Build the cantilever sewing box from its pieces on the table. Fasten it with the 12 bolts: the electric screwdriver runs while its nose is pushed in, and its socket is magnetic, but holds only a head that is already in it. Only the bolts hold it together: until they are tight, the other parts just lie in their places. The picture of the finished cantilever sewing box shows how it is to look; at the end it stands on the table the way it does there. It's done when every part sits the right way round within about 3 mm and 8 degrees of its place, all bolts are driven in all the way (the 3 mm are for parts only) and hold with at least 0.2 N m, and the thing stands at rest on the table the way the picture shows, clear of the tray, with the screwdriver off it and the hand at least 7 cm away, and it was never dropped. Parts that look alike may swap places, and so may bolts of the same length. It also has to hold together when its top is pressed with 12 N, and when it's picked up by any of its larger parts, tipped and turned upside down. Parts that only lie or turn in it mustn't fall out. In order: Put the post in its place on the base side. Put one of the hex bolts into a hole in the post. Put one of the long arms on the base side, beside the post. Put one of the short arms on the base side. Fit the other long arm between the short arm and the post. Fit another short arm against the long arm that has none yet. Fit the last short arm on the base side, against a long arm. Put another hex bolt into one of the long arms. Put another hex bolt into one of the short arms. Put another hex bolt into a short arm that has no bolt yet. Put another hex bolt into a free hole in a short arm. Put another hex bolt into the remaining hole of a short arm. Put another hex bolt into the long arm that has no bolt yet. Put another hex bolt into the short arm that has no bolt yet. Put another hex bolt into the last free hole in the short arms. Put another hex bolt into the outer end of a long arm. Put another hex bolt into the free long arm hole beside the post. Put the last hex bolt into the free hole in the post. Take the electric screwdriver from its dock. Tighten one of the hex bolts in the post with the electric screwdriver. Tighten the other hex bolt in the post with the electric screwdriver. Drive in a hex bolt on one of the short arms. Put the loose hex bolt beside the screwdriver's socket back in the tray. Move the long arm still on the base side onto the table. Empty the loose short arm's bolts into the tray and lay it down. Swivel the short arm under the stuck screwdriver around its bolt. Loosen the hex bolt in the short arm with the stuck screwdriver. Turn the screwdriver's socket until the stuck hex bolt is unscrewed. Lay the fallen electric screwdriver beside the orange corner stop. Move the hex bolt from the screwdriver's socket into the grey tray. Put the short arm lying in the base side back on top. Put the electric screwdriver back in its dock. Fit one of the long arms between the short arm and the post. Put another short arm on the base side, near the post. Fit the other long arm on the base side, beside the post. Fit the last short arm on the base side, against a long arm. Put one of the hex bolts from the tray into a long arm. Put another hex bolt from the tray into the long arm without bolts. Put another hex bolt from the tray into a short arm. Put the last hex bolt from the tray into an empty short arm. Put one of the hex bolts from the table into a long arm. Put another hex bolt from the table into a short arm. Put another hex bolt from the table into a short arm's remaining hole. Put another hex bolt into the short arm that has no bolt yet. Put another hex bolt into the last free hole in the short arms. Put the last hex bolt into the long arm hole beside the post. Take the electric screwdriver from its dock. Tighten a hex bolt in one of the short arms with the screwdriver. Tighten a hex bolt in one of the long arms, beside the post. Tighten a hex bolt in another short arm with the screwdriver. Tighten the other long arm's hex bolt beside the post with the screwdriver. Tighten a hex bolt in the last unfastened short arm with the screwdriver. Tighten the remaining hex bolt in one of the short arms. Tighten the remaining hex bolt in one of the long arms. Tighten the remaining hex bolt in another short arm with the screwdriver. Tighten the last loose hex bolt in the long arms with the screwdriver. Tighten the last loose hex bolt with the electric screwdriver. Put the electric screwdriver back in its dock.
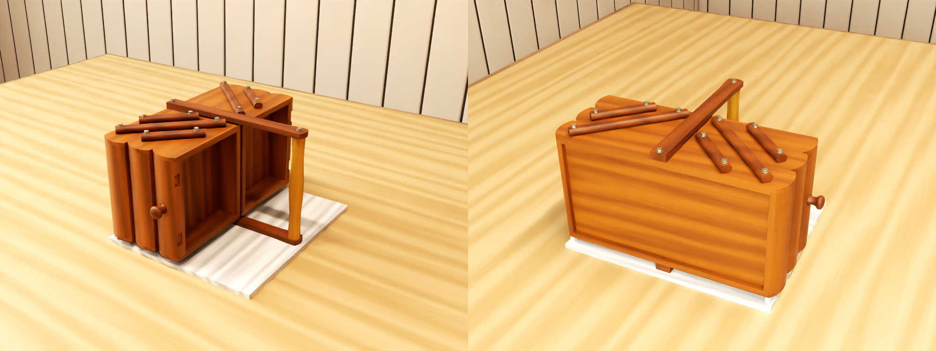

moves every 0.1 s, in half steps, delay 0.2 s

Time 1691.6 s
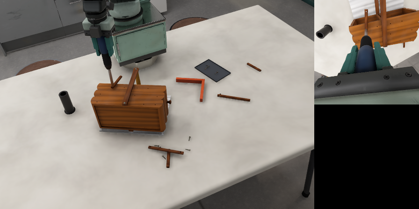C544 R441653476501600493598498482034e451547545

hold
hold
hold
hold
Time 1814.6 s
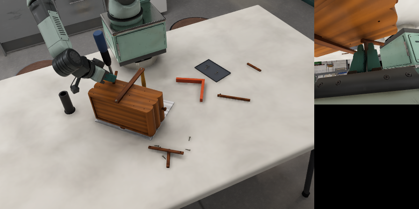C544 R442685481542573553421500562010e391596511

R504500493497464500500
R504500493499462499500
R504500493497464497500
R506500495497466497500
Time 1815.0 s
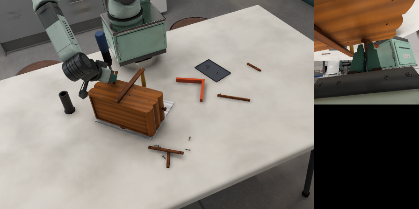C544 R442685481524573564407499536010e397598505

R506500495497476500500
R506500495497490500515
R504500496497498497511
hold
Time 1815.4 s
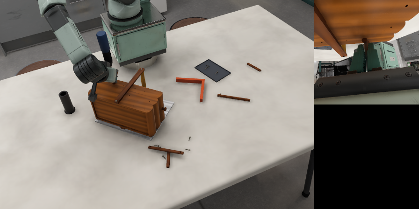C544 R442686481512573567402499519010e401598501

hold
R501500499500502500500
R500500500500514500500
R500500500500530500500
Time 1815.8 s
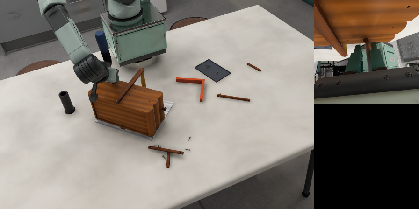C544 R442686480513574566402500519021e401599501

R499500501500538500500
R499500501500538500500
R499500501500538500500
R499500501499538499500
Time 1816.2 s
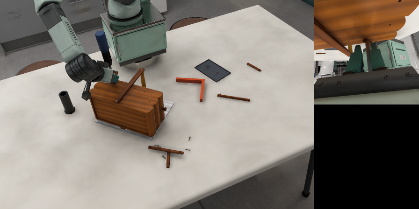C544 R442686480529574561410500543021e396597506

R500500500499536499500
R500500500500538500500
R499500501500538500500
R499500501500538500500
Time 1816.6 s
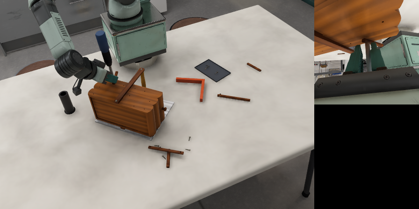C544 R442686480545574550426501567021e391595512

R499498501500538500500
R499498501500538500500
R499500501500538500500
R499500501500538500500
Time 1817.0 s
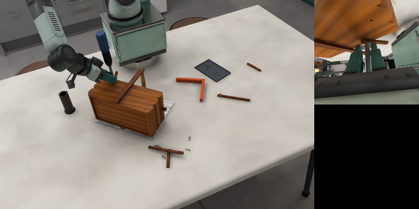C544 R442685481558574535448500585021e386591520

R500500500500538500500
R500500500500536500500
R499500501500536500500
R500498503500538500500
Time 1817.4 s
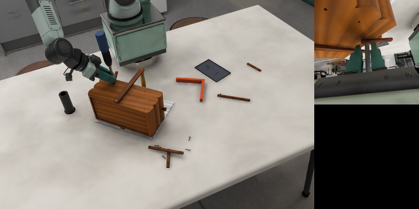C544 R442686481565574517475500597021e383588528

R501500501500538500500
R499500501500538500500
R499500501500538500500
R500500503500538500500
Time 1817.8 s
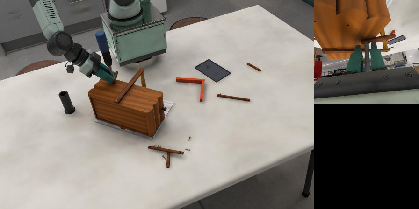C544 R442686481567574498504500600021e381584536

R501500501500536500500
R500500500500538500500
R501498501500536500500
R500498503500538500500
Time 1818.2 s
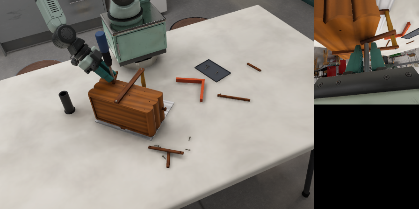C544 R442686481564574479532500595021e380582543

R499500501500538500500
R500500500499536501500
R501500501499524501500
hold
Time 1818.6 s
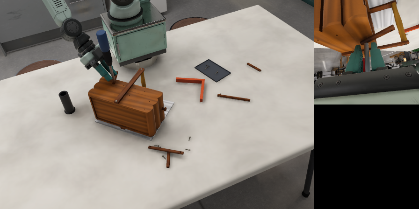C544 R442685482556574464555500584021e379581548

hold
hold
hold
hold
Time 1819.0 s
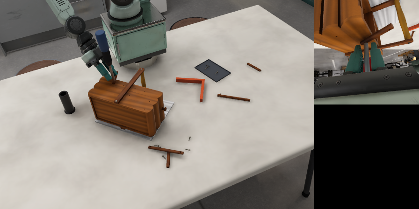C544 R442685482553574460560500580021e378581550

hold
hold
hold
hold
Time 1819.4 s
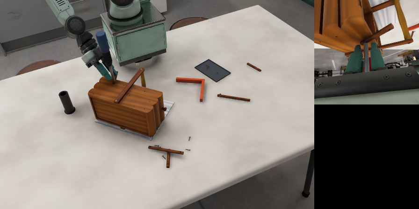C544 R442685482553574460560500580021e378581550

hold
hold
hold
hold
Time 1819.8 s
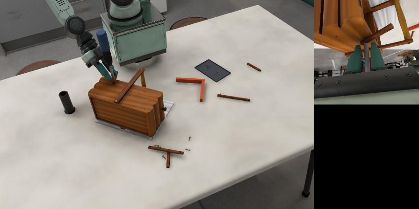C544 R442685482553574460560500580021e378581550

hold
hold
hold
hold
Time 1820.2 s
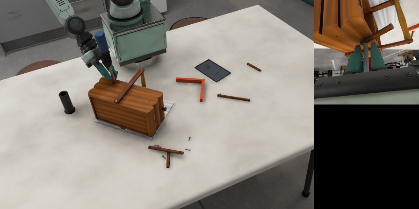C544 R442685482553574460560500580021e378581550

hold
hold
hold
hold
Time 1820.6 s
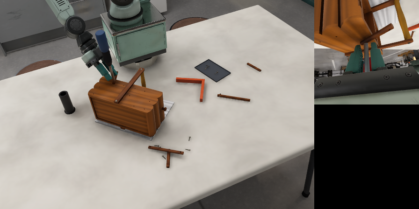C544 R442685482553574460560500580021e378581550

hold
hold
R497500500
hold
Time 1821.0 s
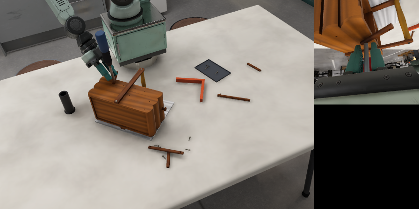C544 R442685482553574460560500580021e378581550

R497500500
hold
hold
hold
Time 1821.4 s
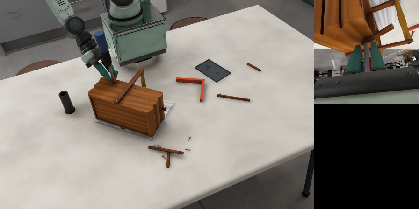C544 R441685482553574460560500580021e378581550

hold
hold
R500500500500500500479
hold
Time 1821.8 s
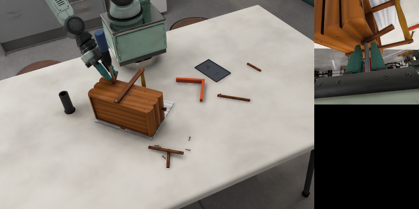C544 R441685482553574460560500580021e378581550

hold
hold
hold
R501500499499490499500
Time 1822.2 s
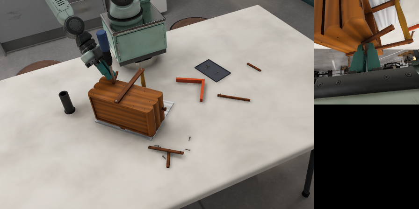C544 R441685482553574460560500580010e378581550

R501500499499474499500
R503500497497464500500
R504500499499462501500
R504500499499462501500
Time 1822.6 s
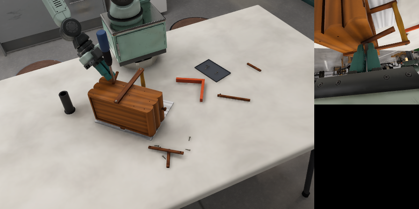C544 R440686482559574469547499588010e379581548

R504500499500460500500
R506500497499460499500
R504500499499460499500
R504500499497462500500
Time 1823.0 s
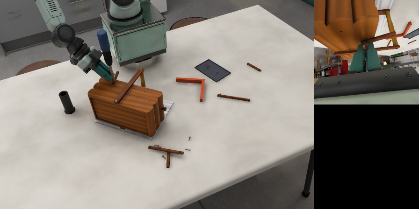C544 R440685481566574487520499598010e380583541

R504500499499460501500
R504500499500460500500
R504500499499462499500
R506500497496462498500
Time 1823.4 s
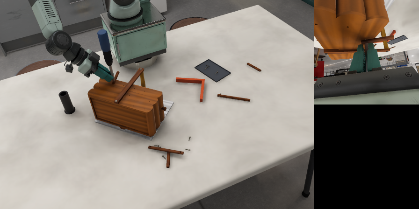C544 R440685481567574507491498600010e381586533

R506500497499462499500
R506500497499462499500
R506500497499460499500
R504502499496462498500
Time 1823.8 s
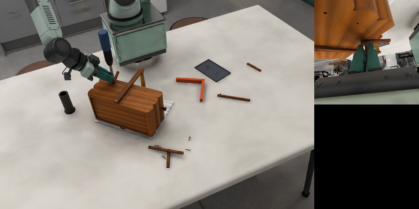C544 R440685481562574526463499593010e384590525

R504502499499462499500
R504502499499462499500
R506500497497462500500
R504500499497462500500
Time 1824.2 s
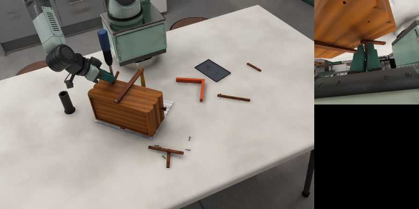C544 R441685480554574540441499581010e386593519

R504500499497462497500
R504500499497462497500
R506500497497462497500
R506500497499462499500
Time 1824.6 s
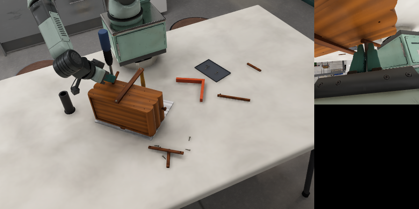C544 R441685480538574556418499557010e392596510

R504500499499464499500
R504500499499462496500
R504500499499462496500
R504500499497472497500
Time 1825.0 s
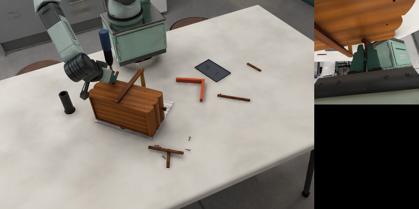C544 R441685480521574564405499532010e398598504

R504500499497488497515
R503500500500498497511
hold
R501500499
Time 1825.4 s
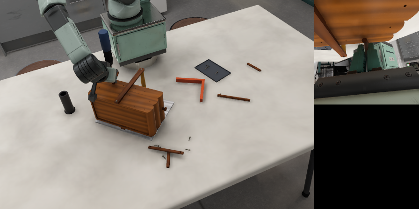C544 R442685480512574567402499519010e401599501

hold
hold
R500500500499500499500
R500500500499510499500
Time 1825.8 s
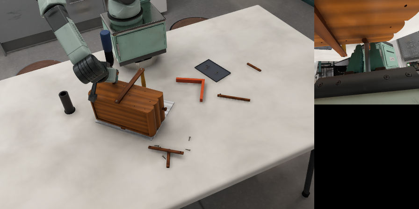C544 R442685480513574566402500520021e401599501

R500500500499526499500
R499500501500536500500
R499500501500536500500
R497500500500538500500
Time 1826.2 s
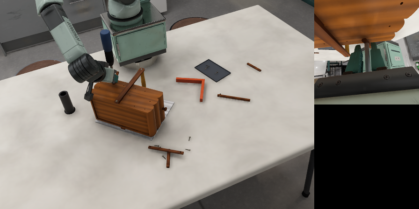C544 R442685480524574563406500535021e397598505

R497500500500538500500
R500500500500538500500
R500500500500538500500
R499500501500538500500
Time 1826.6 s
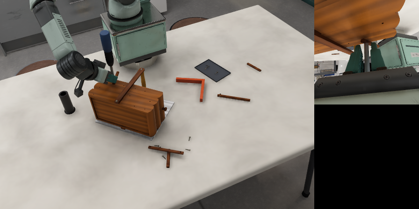C544 R442686480541574554420500560021e392596511

R499500501500538500500
R499500501500538500500
R499500501500538500500
R499500501500538500500
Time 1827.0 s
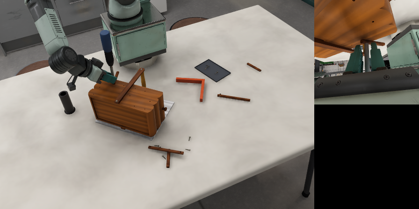C544 R441686480554574540441500581021e387593518

R499500501500538500500
R500498500499536499500
R500498500499538499500
R499500501500538500500
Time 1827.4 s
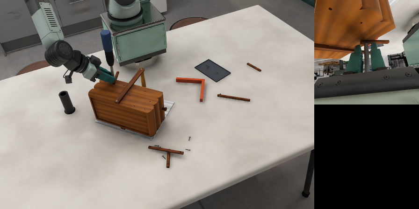C544 R441686481563574523466500594021e384589526

R499500501500536500500
R500500503500536500500
R500500503500538500500
R500500500500538500500
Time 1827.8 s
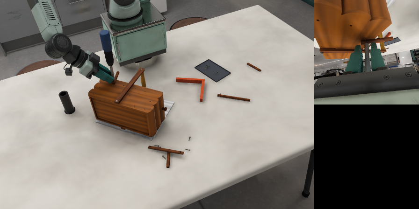C544 R441686481567574504495500600021e381586534

R500500500500538500500
R500500503500538500500
R500500503500536500500
R500500500500538500500
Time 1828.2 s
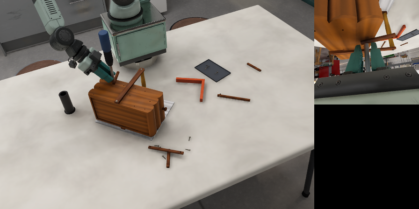C544 R441686481566574484523500597021e380583542

R500500500500538500500
R500500503500538500500
R501498501500536500500
R501498501500526500500
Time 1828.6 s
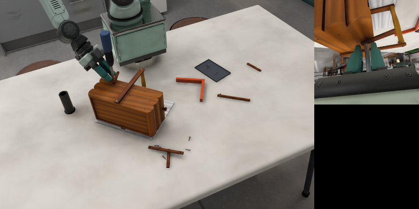C544 R441686482558574466551500586021e379582548

R500500500499512501500
hold
hold
hold
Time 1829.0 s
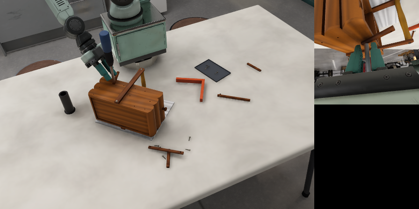C544 R441686482553574459561500580021e378582550

hold
hold
hold
hold
